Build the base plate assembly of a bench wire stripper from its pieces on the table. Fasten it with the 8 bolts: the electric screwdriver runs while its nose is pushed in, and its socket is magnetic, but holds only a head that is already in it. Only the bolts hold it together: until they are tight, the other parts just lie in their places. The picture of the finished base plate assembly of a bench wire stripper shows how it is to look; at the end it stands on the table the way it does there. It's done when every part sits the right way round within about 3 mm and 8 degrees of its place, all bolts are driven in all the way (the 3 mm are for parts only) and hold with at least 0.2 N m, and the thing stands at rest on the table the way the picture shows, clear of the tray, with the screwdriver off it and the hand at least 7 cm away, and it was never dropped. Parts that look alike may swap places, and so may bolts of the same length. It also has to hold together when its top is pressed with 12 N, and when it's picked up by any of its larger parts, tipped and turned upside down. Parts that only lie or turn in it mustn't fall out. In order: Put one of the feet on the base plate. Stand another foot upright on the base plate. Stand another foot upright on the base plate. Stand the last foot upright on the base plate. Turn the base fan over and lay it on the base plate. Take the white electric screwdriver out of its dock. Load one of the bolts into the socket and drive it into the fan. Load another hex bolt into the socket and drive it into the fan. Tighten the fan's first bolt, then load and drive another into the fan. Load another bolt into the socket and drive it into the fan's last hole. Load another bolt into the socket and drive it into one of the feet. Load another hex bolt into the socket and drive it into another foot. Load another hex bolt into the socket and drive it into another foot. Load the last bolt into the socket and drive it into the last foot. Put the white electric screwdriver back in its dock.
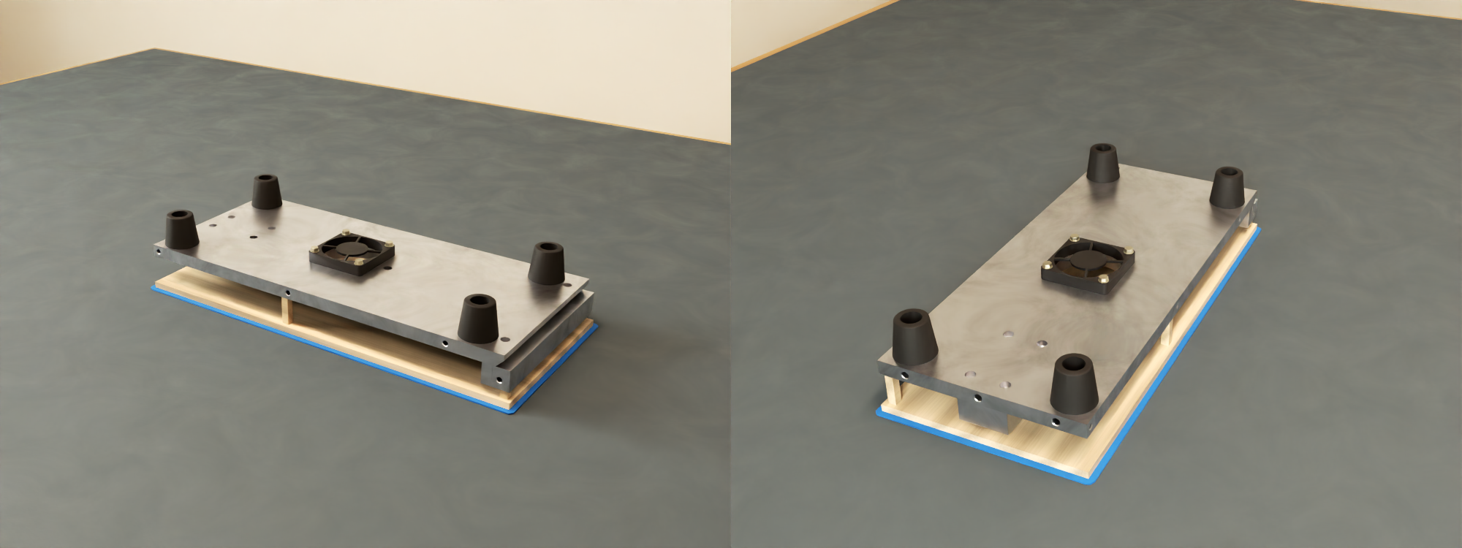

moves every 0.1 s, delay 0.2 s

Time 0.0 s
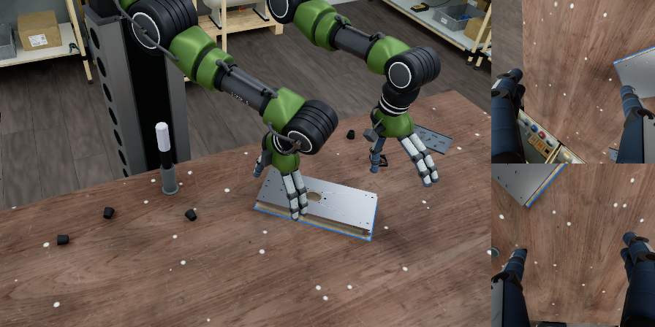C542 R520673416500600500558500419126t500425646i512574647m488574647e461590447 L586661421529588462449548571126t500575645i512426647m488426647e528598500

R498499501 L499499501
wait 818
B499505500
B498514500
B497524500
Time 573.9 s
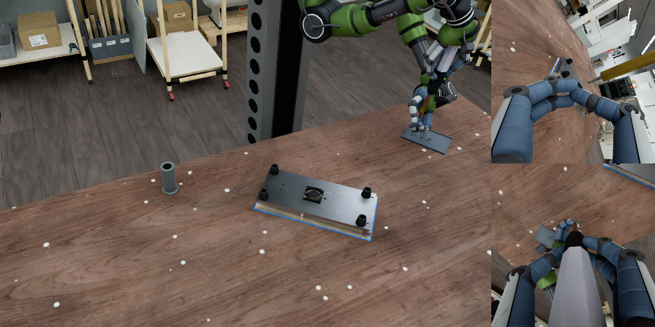C542 R628645499497600505400497493019t500484645i512520646m488518646e554632543 L624691501454521414445417509000t500504629i512496630m488496631e628634602

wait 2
Lt500501500i500499500m500500499
Lt500504500i500496500m500497500
Lt500507500i500493500m500494500
Lt500508500i500492500m500493500
hold
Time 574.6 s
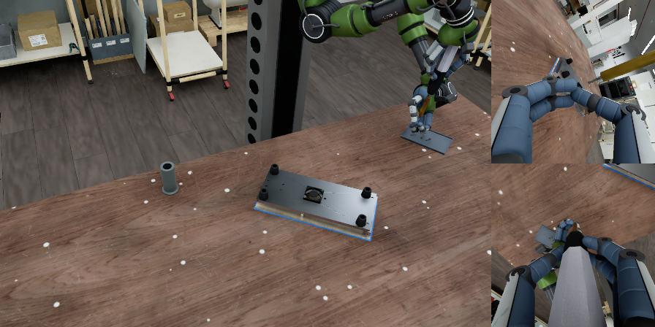C542 R628645499497600505400497493019t500484645i512520646m488518646e554632543 L624691501454521414445417509000t500508629i512493630m488493630e628634602

hold
hold
hold
R495499498499502500500 L501498504
R485500492499505500500 L504496511
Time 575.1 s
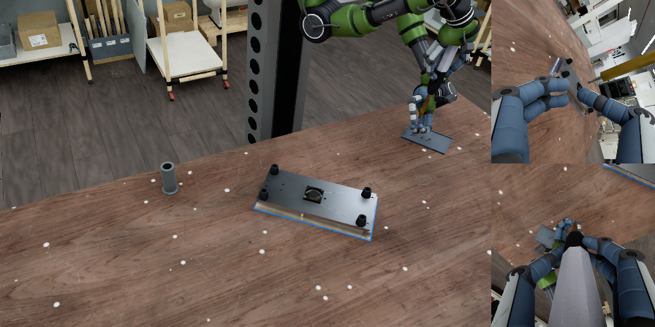C542 R628645499497600505400497493019t500484645i512520646m488518646e554632543 L624691501454521414445417509009t500513629i512488631m488488631e628634602

R472504484499509500500 L508496518501501497500
R459509476499513499500 L511499522502504493500
R451514470499516499500 L514503523505508487500
R446516468498517500500 L517509523507513480500
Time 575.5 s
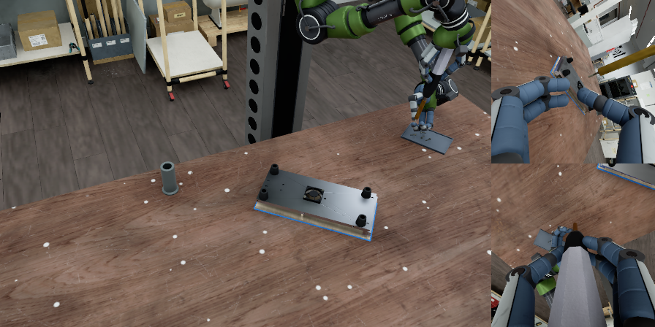C542 R622646496497600504400497499019t500484645i512520646m488518646e551633544 L626690505454522414444418509009t500514629i512487631m488488631e627636606

R445518467498518500500 L519514524510517474500
R444518467498518500500 L521517524511519471500
R444518467498518500500 L521518524511519470500
R443518467498518500500 L521518524511519470500
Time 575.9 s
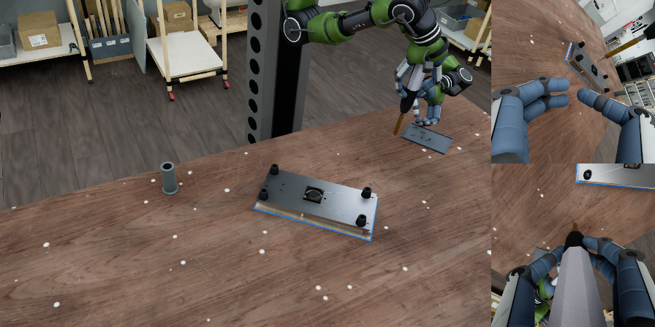C542 R603653483499600503402498522019t500484645i512520646m488518646e539637546 L632695514449544426425435513009t500514629i512487631m488488631e628637611

R444518468498518500500 L520517523511519469500
R445519468498518500500 L521517523511520469500
R446518467498518500500 L520518523512520469500
R445519467498518500500 L520518523512520470500
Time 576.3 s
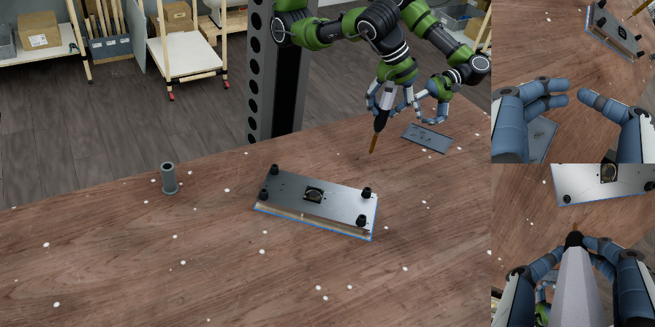C542 R584660471500600502409499542019t500484645i512520646m488518646e532639548 L639702522455570444411462525009t500514629i512487631m488488631e630637611

R445518467498518500500 L519519523512519470500
R444519468498517500500 L518519523511519470500
R449520471498516500500 L517519524511519469500
R458523476498513501500 L516519524511519469500
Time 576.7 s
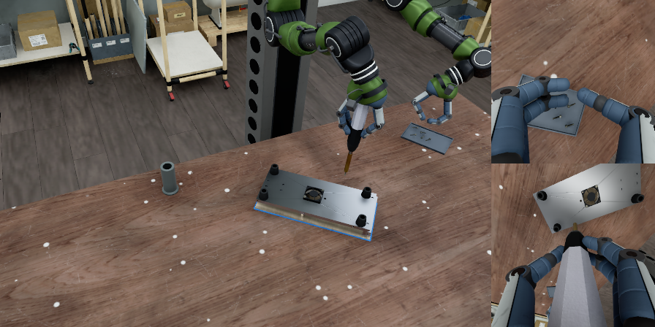C542 R566667459501600500420501560019t500484645i512520646m488518646e527640548 L646709530472589464410489542009t500514629i512487631m488488631e628637610

R470522483499509501500 L516520525511519469500
R483517491499505501500 L517520525511519470500
R493510496 L515520522510517473500
R498505499 L511521516507513480500
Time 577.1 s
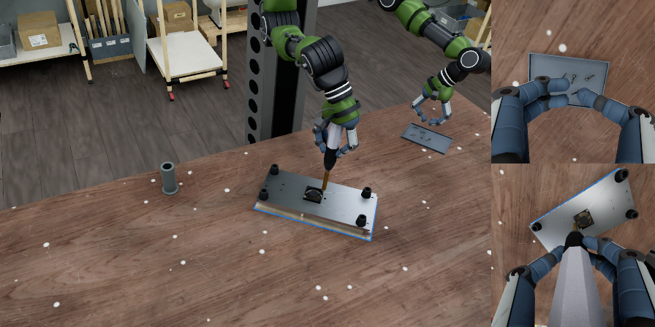C542 R555675452501600499428501569019t500484645i512520646m488518646e525640547 L652716538499598479422512561009t500514629i512487631m488488631e624638611

R499503500 L506519510504508488500
R499502501 L503512505
L501505502501501497500
hold
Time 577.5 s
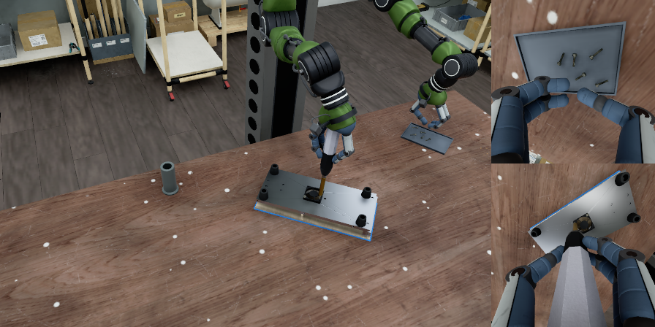C542 R554677451500600499428501569019t500484645i512520646m488518646e524640547 L655722542514598485432521571009t500514629i512487631m488488631e621638612

hold
hold
hold
hold
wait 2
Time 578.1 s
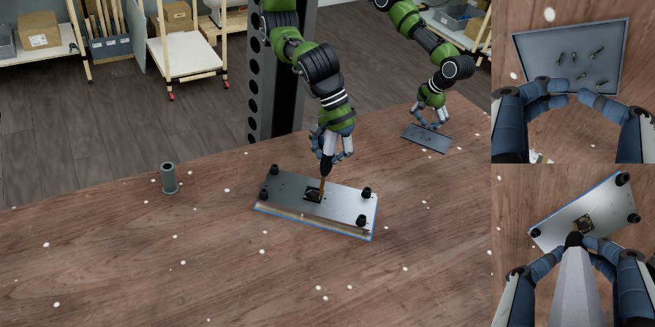C542 R554677451500600498428501569019t500484645i512520646m488518646e524640548 L655723542516598485433521571009t500514629i512487631m488488631e621638612

hold
hold
hold
hold
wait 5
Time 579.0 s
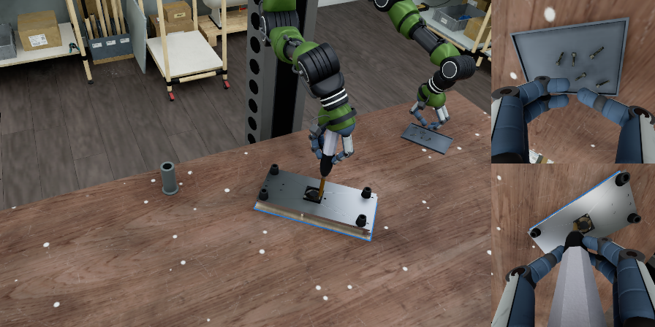C542 R554677451500600498428501569019t500484645i512520646m488518646e524640548 L655723542516598485432521571009t500514629i512487631m488488631e621638612

hold
hold
hold
hold
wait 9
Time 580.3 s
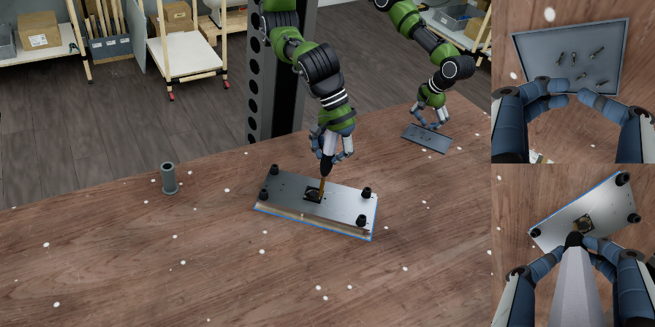C542 R554677451500600498428501569019t500484645i512520646m488518646e524640548 L655723542516598485432521571009t500514629i512487631m488488631e621638612

hold
hold
hold
hold
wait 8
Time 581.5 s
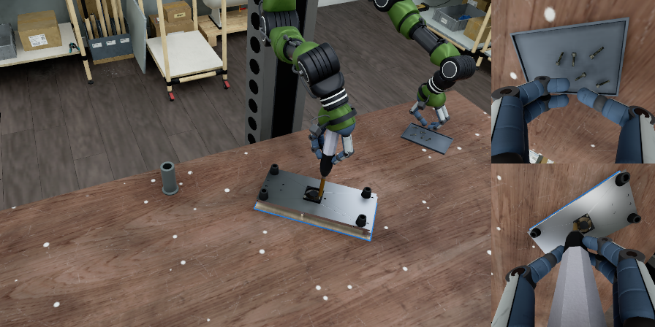C542 R554677451500600498428501569019t500484645i512520646m488518646e524640548 L655723542516598485432521571009t500514629i512487631m488488631e621638612

hold
hold
hold
hold
hold
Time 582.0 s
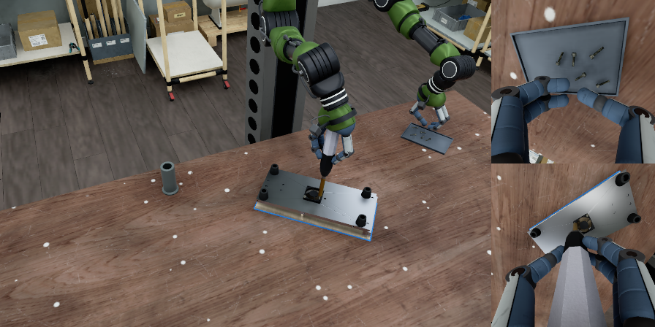C542 R554677451500600498428501569019t500484645i512520646m488518646e524640548 L655723542516598485432521571009t500514629i512487631m488488631e621638612

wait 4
Rt500527486
R500500501
R500501501
hold
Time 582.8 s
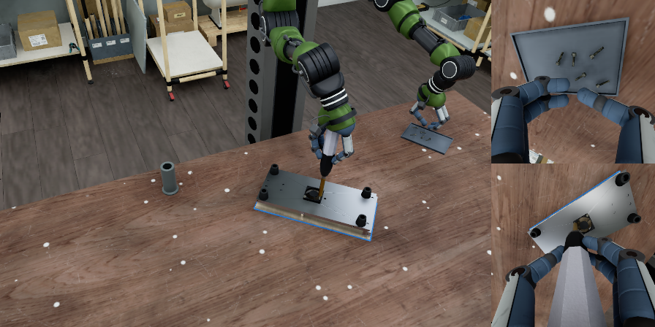C542 R554677451500600498428501569019t500484645i512520646m488518646e524640548 L655723542516598485432521571009t500514629i512487631m488488631e621638612

hold
hold
hold
hold
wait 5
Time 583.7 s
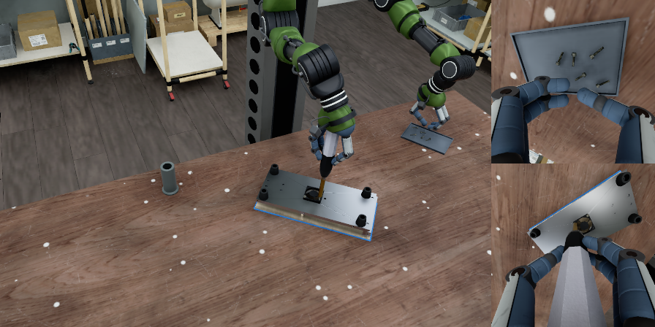C542 R554678451500600498428501569019t500483645i512520646m488518646e524640548 L655723542516598485432521571009t500514629i512487631m488488631e621638612

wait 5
R501498501
R501498500
hold
hold
hold
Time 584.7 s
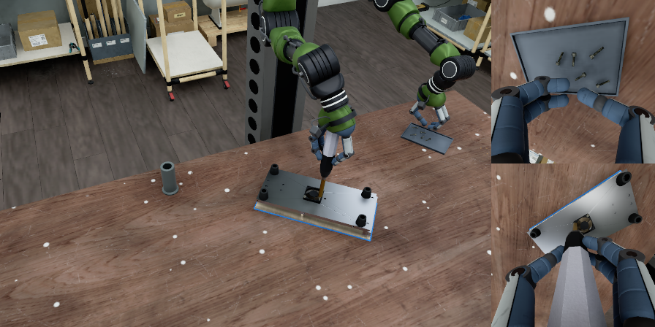C542 R554678451500600498428501569019t500483645i512520646m488518646e524640547 L655723542516598485432521571009t500514629i512487631m488488631e621638612

hold
hold
hold
hold
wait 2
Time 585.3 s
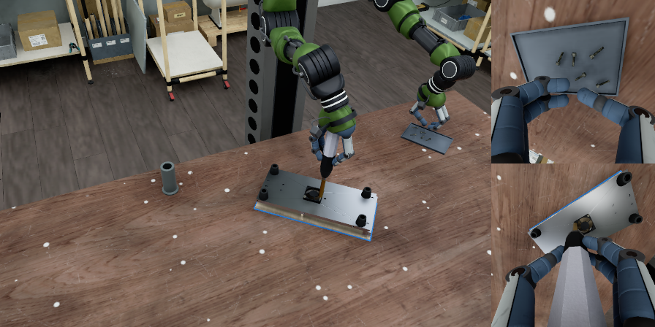C542 R554678451500600498428501569019t500483645i512520646m488518646e524640547 L655723542516598485432521571009t500514629i512487631m488488631e621638612

hold
hold
hold
hold
hold
R500497502
R500497503
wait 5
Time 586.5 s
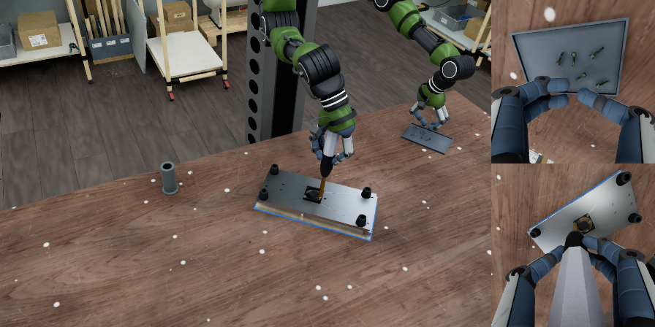C542 R554678451500600498428501569019t500483645i512520646m488518646e524640548 L655723542516598485432521571009t500514629i512487631m488488631e621638612

hold
hold
hold
hold
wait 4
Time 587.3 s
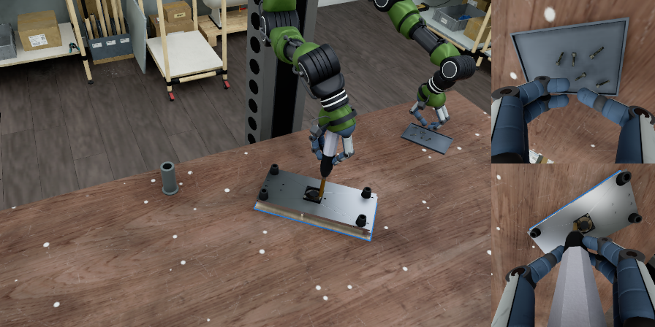C542 R554678451500600498428501569019t500483645i512520646m488518646e524640548 L655723542516598485432521571009t500514629i512487631m488488631e621638612

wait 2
R500499501
R500500501
R500501501
R500501501
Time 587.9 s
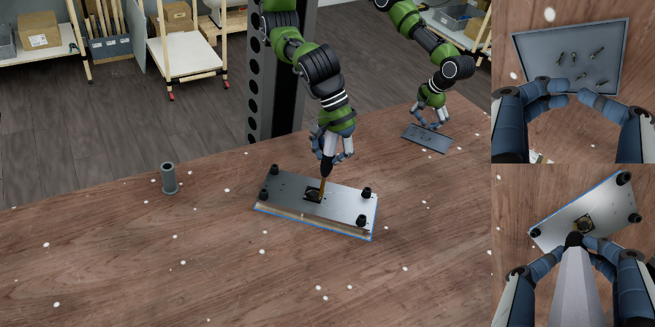C542 R554678451500600498428501569019t500483645i512520646m488518646e524640548 L655723542516598485432521571009t500514629i512487631m488488631e621638612

R500502501
R500502501
R500502501
R499503501
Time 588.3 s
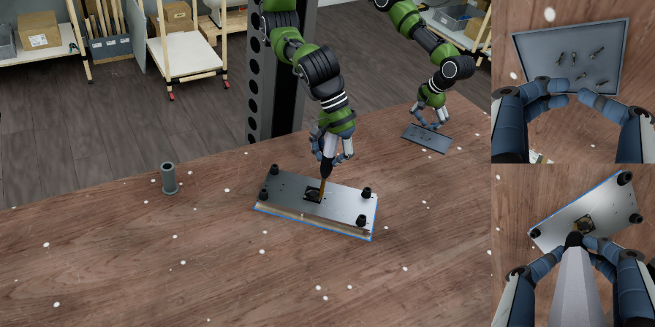C542 R554679451500600498428501569019t500484645i512520646m488518646e524640548 L655723542516598485432521571009t500514629i512487631m488488631e621638612

R499503501
R500502501
R500500501
hold
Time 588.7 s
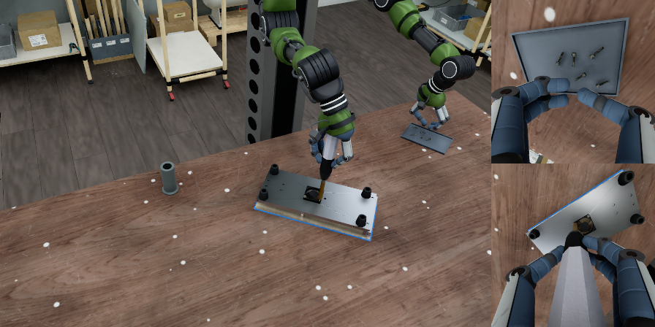C542 R554681451500600499428501569019t500483645i512520646m488518646e524640548 L655723542516598485432521571009t500514629i512487631m488488631e621638612

R500499501
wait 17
R500501501
R500502501
R500503501
hold
hold
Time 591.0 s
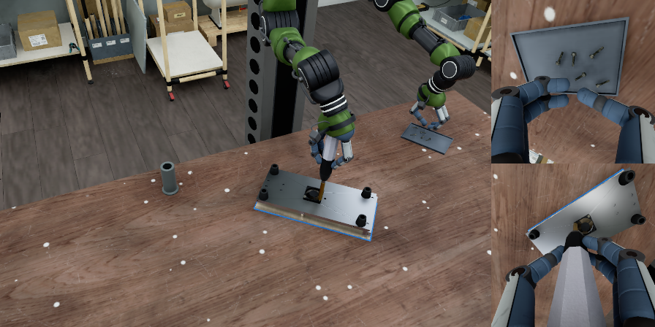C542 R554681451500600499428501569019t500484645i512520646m488518646e524640548 L655723542516598485432521571009t500514629i512487631m488488631e621638612

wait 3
R499502502
R499503502
R499504501
L500501501500501500500
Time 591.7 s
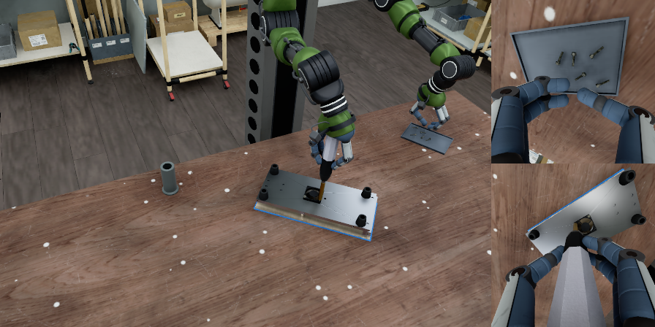C542 R554681451500600499428501569019t500484645i512520646m488518646e524640548 L655723542516598485432521571009t500514629i512487631m488488631e621638612

R500504501 L500505501500503501500t500498499i500502499m500502499
L501509502500504501500t500496497i500504498m500504498
L501511502t500494497i500505498m500505498
R499504502 L500511502
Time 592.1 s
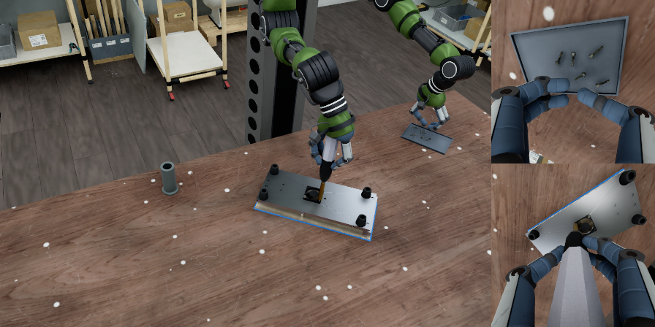C542 R554682451500600499428501570019t500484645i512520646m488518646e524640548 L655723542515598485433521571008t500513629i512488630m488488630e622638611

R499504502 L499510501t500497499
L499508501t500503503i500498502m500498502
L499507501i500498502
R499504501 L499505501t500498503i500503502m500503502
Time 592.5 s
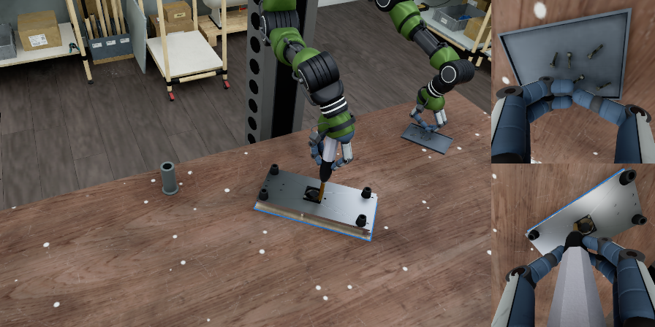C542 R554682451500600499428501569019t500484645i512520646m488518646e524640548 L655727543514598485435521573000t500508626i512492629m488493629e622638610

L500504501
R500504501 L500503500t500496501i500505500
R500504501 L500503500t500499500i500502499m500502499
R500505501 L500503500t500498499i500503498m500504498
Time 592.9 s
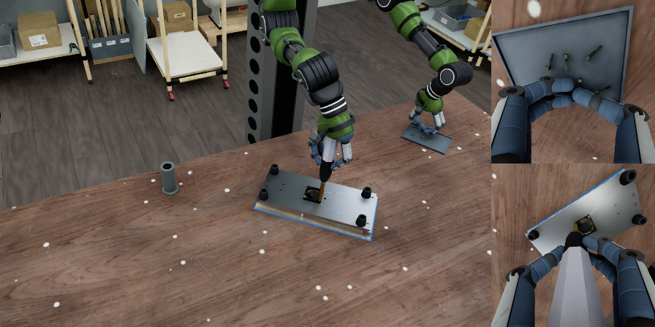C542 R554682451500600498428501569019t500484645i512520646m488518646e524640548 L655729543514598485435521573000t500506628i512494631m488494631e623637609

Lt500496498i500505497m500505497
Lt500496498
L500499500t500498499i500502499m500503499
L500496500t500500501i500501500
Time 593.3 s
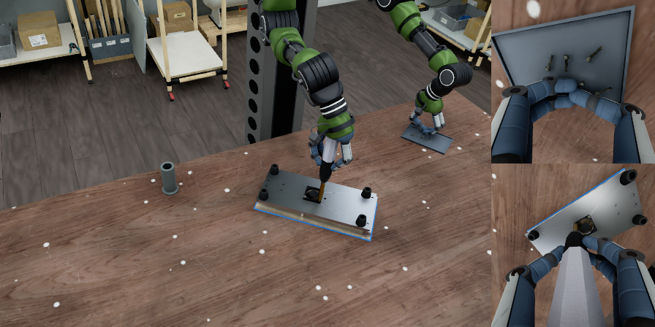C542 R554682451500600499428501569019t500484645i512520646m488518646e524640547 L655729543514598485435521573000t500503627i512497629m488496630e623637609

L500493500
L499491500t500499500
L499489501i500502499
L499490501
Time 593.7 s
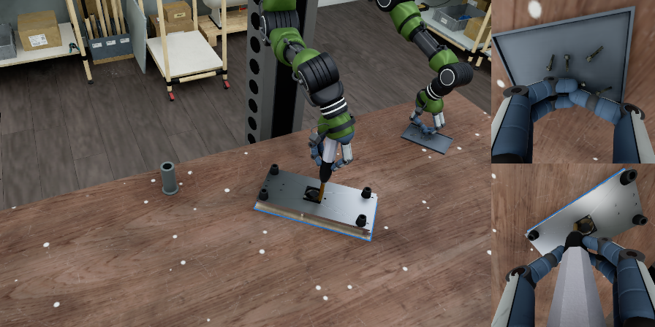C542 R554682451500600499428501569019t500484645i512520646m488518646e524640547 L655728542514598485435521573000t500504628i512496630m488496630e623638609

L499491501
L499494501
R499504502 L499496501
hold
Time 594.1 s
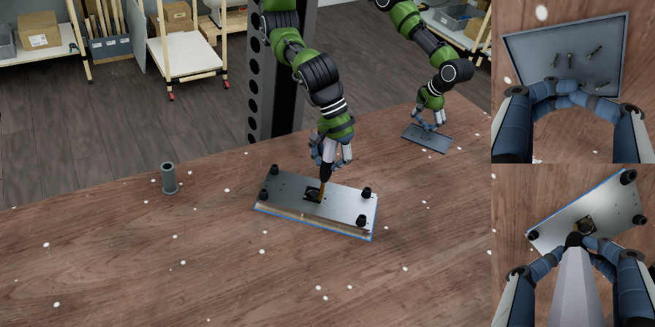C542 R554683451500600499428501569019t500484645i512520646m488518646e524640548 L655725543514598485435521573000t500504628i512497630m488496630e622638611

L500499500
R500504501
hold
R500504501
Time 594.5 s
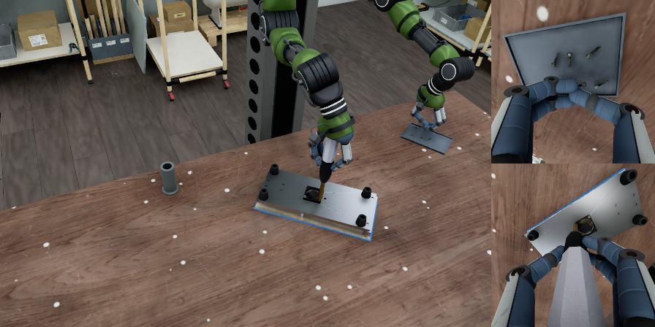C542 R554683451500600498428501569019t500484645i512520646m488518646e524640548 L655724543514598485435521573000t500504628i512497630m488496630e622638611

hold
R499504502
hold
hold
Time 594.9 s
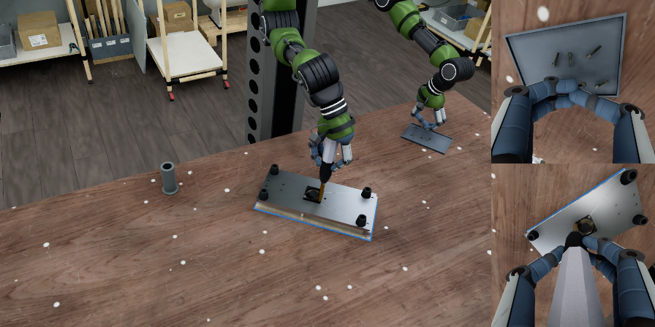C542 R554683451500600499428501569019t500484645i512520646m488518646e524640548 L655724543514598485435521573000t500504628i512497630m488496630e622638611

R499504501
hold
hold
hold
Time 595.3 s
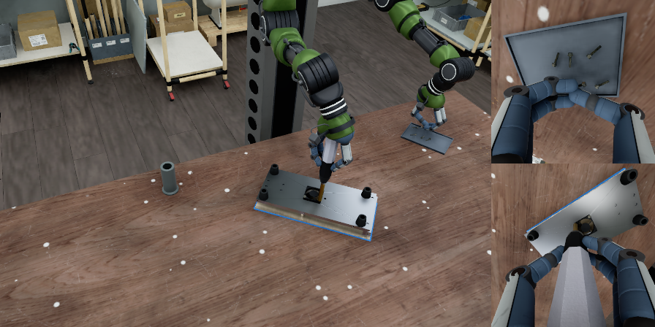C542 R554683451500600498428501569019t500484645i512520646m488518646e524640548 L655724543514598485435521573000t500504628i512497630m488496630e622638611

R500504501
hold
hold
R499504502
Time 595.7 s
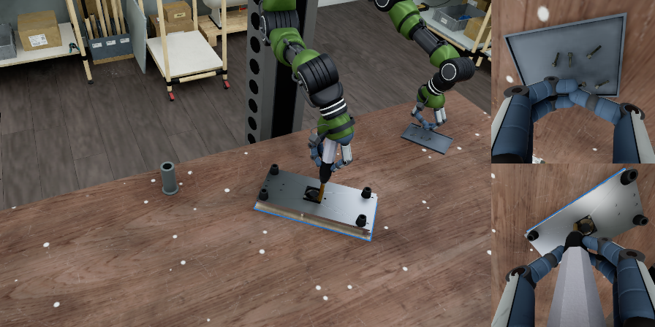C542 R554683451500600499428501569019t500484645i512520646m488518646e524640548 L655724543514598485435521573000t500504628i512497630m488496630e622638611

hold
hold
hold
R500504501
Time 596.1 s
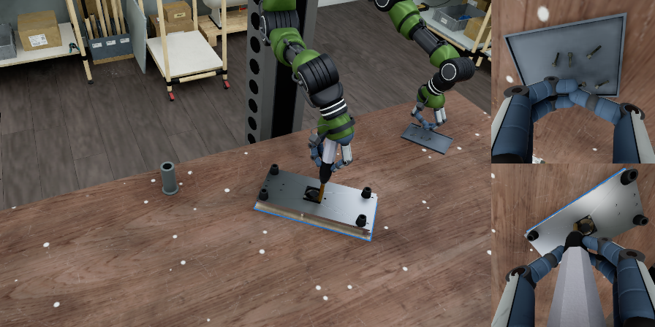C542 R554683451500600499428501569019t500484645i512520646m488518646e524640548 L655724543514598485435521573000t500504628i512497630m488496630e622638611

hold
hold
hold
R499505502
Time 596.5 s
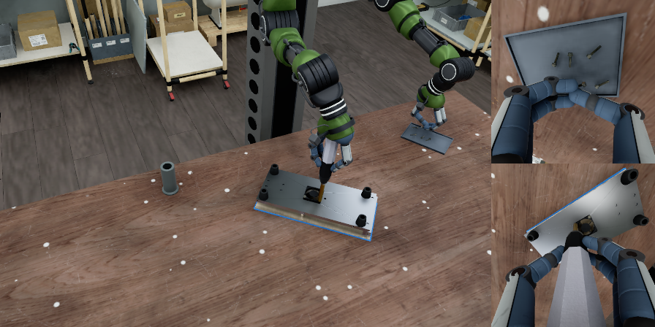C542 R554683451500600498428501569019t500484645i512520646m488518646e524640548 L655724543514598485435521573000t500504628i512497630m488496630e622638611

hold
hold
hold
hold
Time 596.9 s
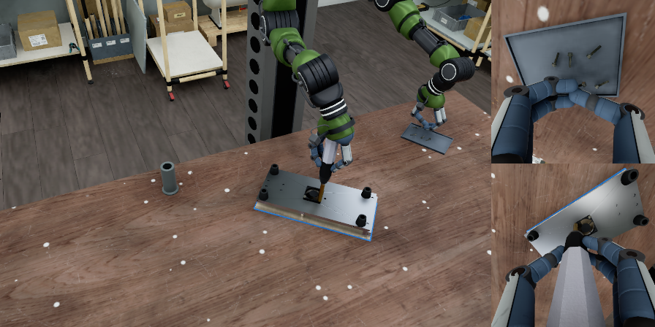C542 R554683451500600498428501569019t500483645i512520646m488518646e524640548 L655724543514598485435521573000t500504628i512497630m488496630e622638611

hold
hold
hold
hold
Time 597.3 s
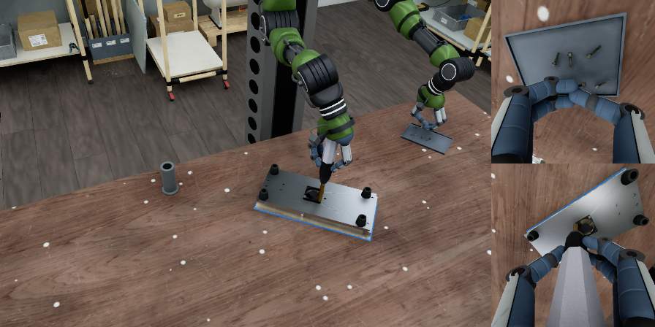C542 R554683451500600498428501569019t500484645i512520646m488518646e524640548 L655724543514598485435521573000t500504628i512497630m488496630e622638611

hold
hold
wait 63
R500501502 L499495500
R501493502 L498486499499499501500
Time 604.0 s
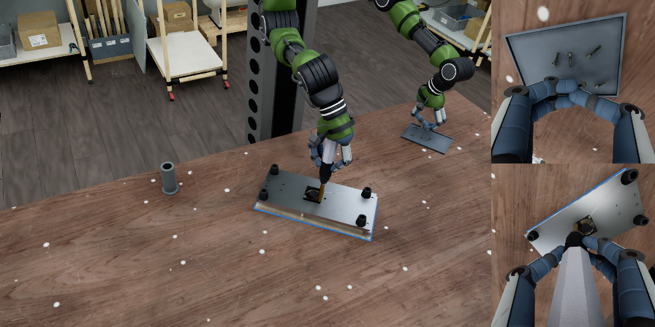C542 R554683451500600498428501569019t500484645i512520646m488518646e524640548 L655724543514598485435521573000t500504628i512497630m488496630e622638611

R505484505500498500500 L495478495498496506500
R514477511500495499500 L490476488495491514500
R526471518500490499500 L486477481492485522500
R536469525500486500500 L483478477490482528500
